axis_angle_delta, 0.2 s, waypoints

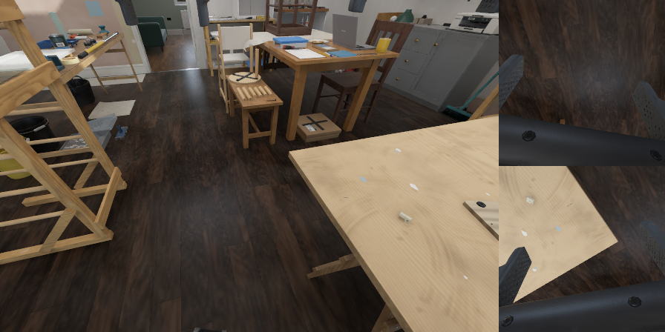R 378 -144 348, 0 0 -100, 7 100 0, 110. L 492 162 323, 0 0 -100, 6 100 0, 110. Base. Head 4 42. Camera 124 6 350, 74 5 -67, 7 -100 0

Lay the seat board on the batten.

right position: -0.4 -1.0 0.1; rotation: 0.00 0.00 -1.00 1.5
left position: 0.4 -1.3 0.0; rotation: 0.07 -0.07 1.00 1.0
base: 0.0 0.0 -5.0
head: -0.1 0.0
